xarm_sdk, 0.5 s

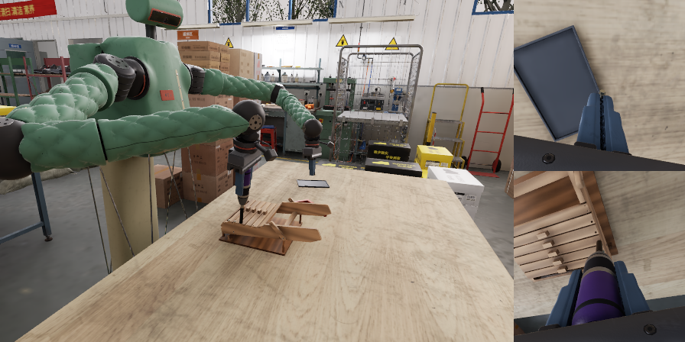R 623 -332 950, -12 15 -98, -10 -99 -14, 34. L 707 283 833, 10 -11 -99, -23 -97 9, 2. Camera 946 -1071 1248, -34 89 -29, 93 37 3
right.set_servo_cartesian([622.8, -332.3, 950.3, -172.1, 7.4, -4.7])
right.set_gripper_position(260)
left.set_servo_cartesian([707.0, 283.0, 832.7, 175.1, -6.9, -12.8])
left.set_gripper_position(14)

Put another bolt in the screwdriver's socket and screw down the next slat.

right.set_servo_cartesian([643.3, -356.8, 942.7, -161.0, 18.0, -2.3])
right.set_gripper_position(184)
left.set_servo_cartesian([681.4, 168.0, 840.9, 169.7, -24.9, -26.3])
left.set_gripper_position(1)
